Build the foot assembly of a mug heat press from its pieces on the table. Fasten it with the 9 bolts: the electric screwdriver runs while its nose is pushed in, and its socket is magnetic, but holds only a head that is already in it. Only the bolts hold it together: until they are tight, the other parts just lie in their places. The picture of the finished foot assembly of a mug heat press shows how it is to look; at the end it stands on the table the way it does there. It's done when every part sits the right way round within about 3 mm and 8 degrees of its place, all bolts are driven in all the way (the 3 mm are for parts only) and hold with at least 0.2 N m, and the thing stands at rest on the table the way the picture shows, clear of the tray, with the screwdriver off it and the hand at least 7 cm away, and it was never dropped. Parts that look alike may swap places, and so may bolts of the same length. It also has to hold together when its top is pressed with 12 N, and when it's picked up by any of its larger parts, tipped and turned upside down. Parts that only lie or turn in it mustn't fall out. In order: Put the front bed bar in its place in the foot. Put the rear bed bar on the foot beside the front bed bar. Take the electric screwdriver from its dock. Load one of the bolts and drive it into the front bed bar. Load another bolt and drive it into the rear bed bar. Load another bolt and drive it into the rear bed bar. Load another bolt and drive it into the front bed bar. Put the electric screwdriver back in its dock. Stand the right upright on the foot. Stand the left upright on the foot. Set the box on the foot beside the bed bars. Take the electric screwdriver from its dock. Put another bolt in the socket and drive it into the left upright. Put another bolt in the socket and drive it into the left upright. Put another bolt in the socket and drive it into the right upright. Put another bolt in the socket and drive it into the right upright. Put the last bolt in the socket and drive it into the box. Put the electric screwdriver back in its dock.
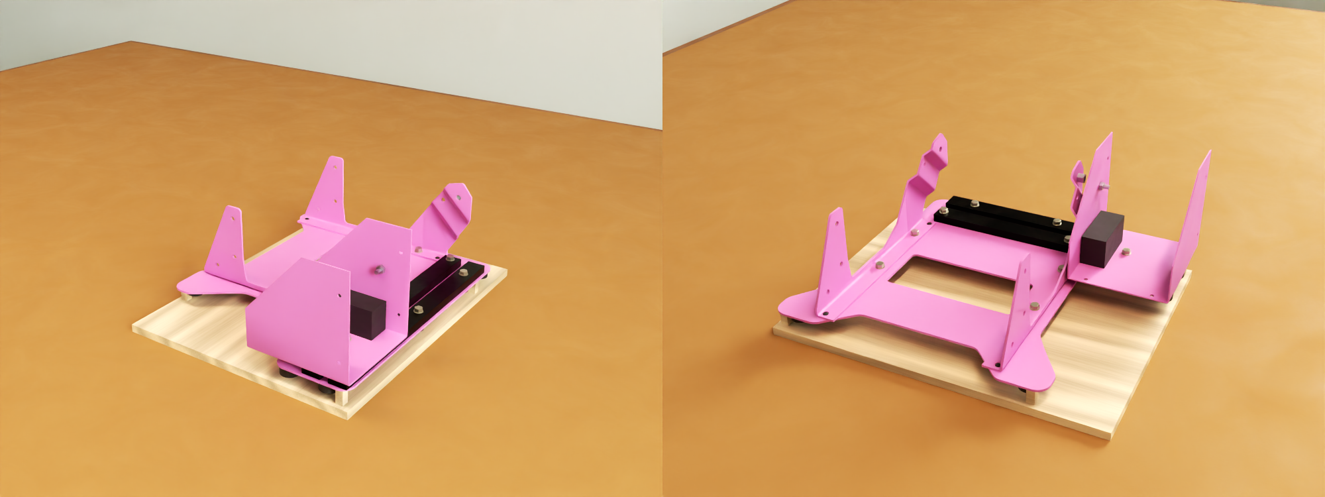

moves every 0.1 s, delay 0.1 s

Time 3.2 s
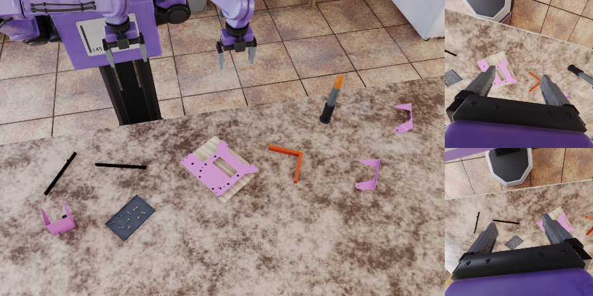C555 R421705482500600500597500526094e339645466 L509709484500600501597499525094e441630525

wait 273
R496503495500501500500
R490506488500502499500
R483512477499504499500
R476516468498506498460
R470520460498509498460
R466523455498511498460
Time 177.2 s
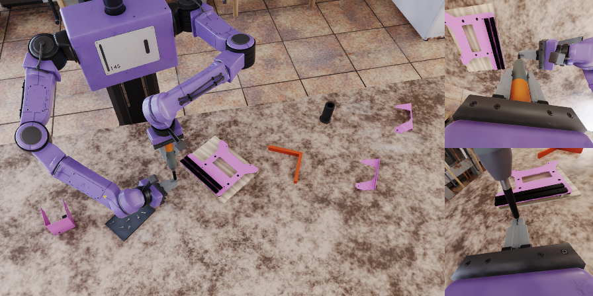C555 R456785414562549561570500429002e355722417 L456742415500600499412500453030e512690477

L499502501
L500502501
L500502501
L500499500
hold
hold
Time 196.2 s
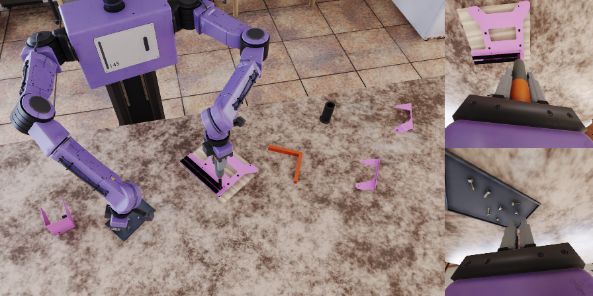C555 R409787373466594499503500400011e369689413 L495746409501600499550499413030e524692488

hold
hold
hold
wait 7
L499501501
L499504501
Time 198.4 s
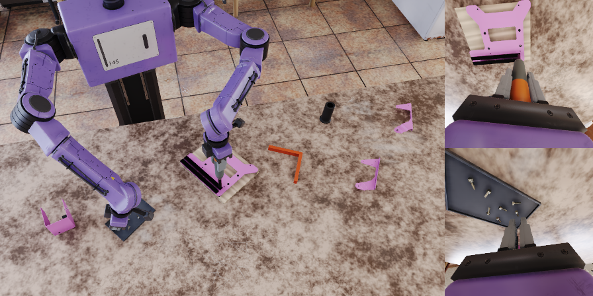C555 R409787373466594499503500400011e370689413 L495748409501600499550499413030e524693488

hold
hold
hold
hold
Le501497501
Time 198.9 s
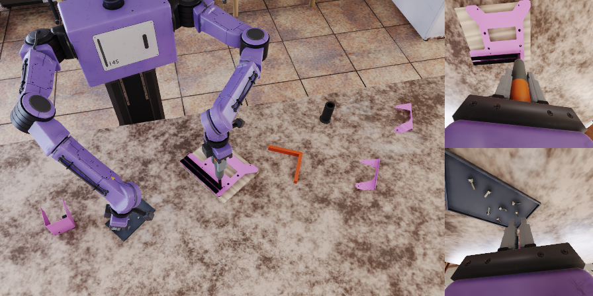C555 R409787373466594499503500400011e370689413 L495748409501600499550499413030e524693488

L501505500
hold
L500505500
L500505500
hold
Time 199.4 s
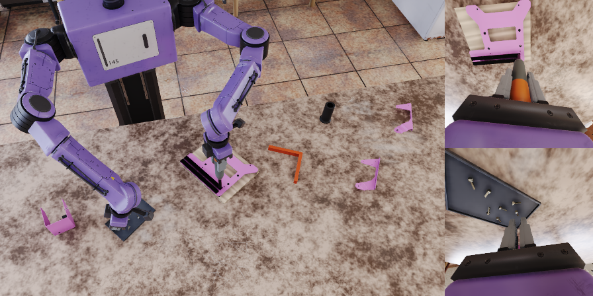C555 R409787373466594499503500400011e370688413 L495748409501600499550499413030e524692488

R500502499500499500500
R501504499500497500500
R501507499500494500500 L501505500
R502508499500493500500
R501508499500494500500
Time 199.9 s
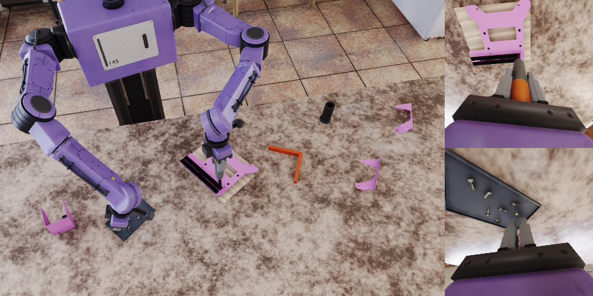C555 R409788373466594498508500400011e370689413 L495748409501600499550499413030e524692488

R501506499 L500505500
R501505499
R500504500 L500505500
R500504500
R500503500 L500505500
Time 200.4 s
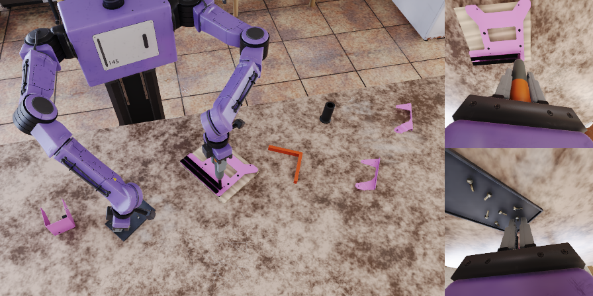C555 R409790373466594497511500401011e370690413 L495749409501600499550499413030e524692488

R500503500
R500500500
hold
L501505500
hold
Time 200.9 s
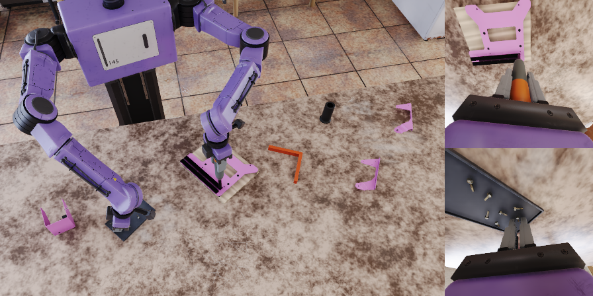C555 R409790373466594497511500401011e370690413 L495749409501600499550499413030e524692488

hold
hold
L500505500
R501501499500500500489
R500501499 L500505500
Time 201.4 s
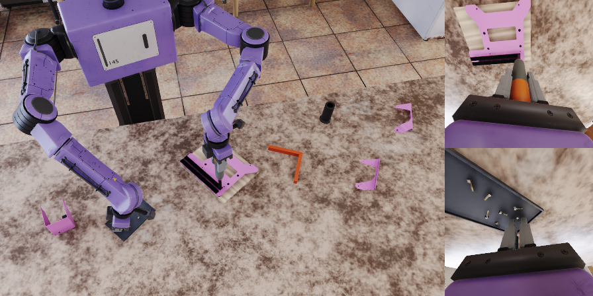C555 R409790373466594497511500401002e370690413 L495749409501600499551499414030e524692488

L500505500
hold
hold
L500506500
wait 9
L500505500500499501500
L500504500500498501500
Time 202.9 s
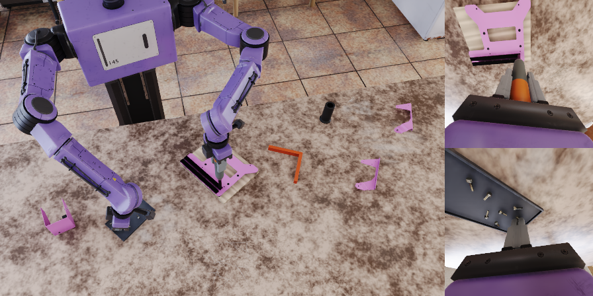C555 R409790373466594496511500401002e370690413 L495749409501600499550498413030e524692488

L500502499500496501500
L500500499500495501500
L500499499500494501500
L500499500
L500498500
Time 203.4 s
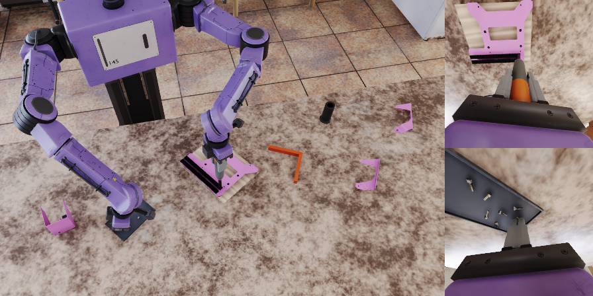C555 R409790373466594496511500401002e370690413 L495748409501600499555499416030e524692488

L500498500
L500497500
L499495500
L499494500
hold
